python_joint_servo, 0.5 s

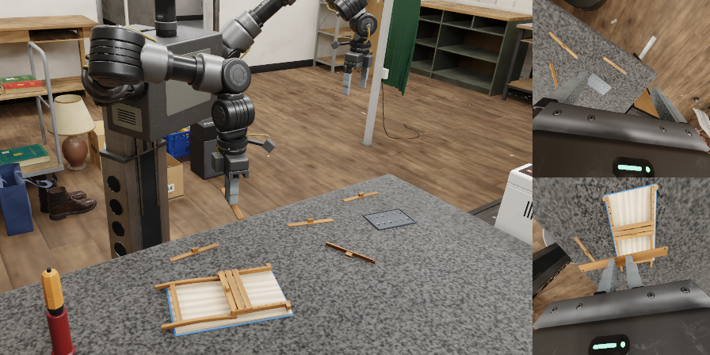R joints 121 39 -120 112 -72 19 -71, 491 -297 268, 0 0 -100, 78 -63 0, 17. L joints -32 146 26 98 -60 41 132, 512 406 382, 0 0 -100, 11 99 0, 110. Torso joints 731. Base. Camera 1060 -1150 829, -44 78 -44, 86 51 5
right.servo_j([2.120, 0.676, -2.095, 1.963, -1.262, 0.327, -1.237])
right.gripper.move(0.017)
left.servo_j([-0.564, 2.555, 0.452, 1.712, -1.055, 0.716, 2.311])
left.gripper.move(0.110)
torso.move(0.731)
base.move(0.000, 0.000, 0.000)

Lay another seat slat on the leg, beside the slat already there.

right.servo_j([2.090, 0.579, -2.071, 1.887, -1.247, 0.347, -1.275])
right.gripper.move(0.000)
left.servo_j([-0.476, 2.493, 0.360, 1.776, -1.055, 0.698, 2.325])
base.move(0.000, 0.000, -0.104)
